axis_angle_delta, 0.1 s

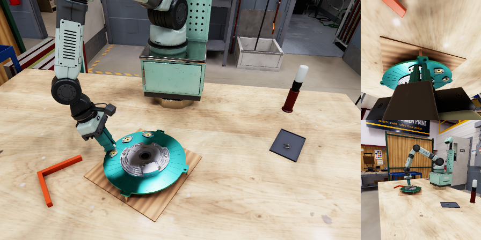R 412 -160 67, -3 37 -93, -100 -8 0, 8. Camera 916 107 600, -78 -6 -62, -11 99 3

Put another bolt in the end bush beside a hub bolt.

position: 0.0 0.0 -0.1; gripper: 0.0
